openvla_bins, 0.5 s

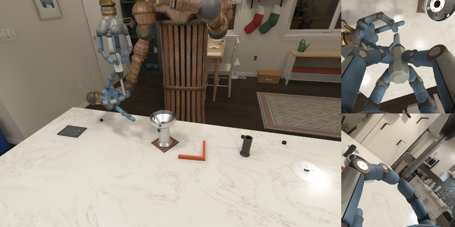R -229 -83 920, 82 4 -57, -51 47 -71, 4, tips 0 -11 162, 131 0 169, 0 12 162, -131 0 169. L -243 -243 824, 4 87 49, 100 -6 2, 27, tips 0 23 177, 21 -2 176, -4 -24 177, -25 3 178. Base. Camera 1434, -5 -85 -53

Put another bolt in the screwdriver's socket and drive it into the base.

128 128 128 128 128 128 11 128 127 128 140 128 119 128 129 128 117 128 120 128 124 125 128 128 128 15 128 128 128 128 128 128 128 128 128 128 128 128 128 128 128
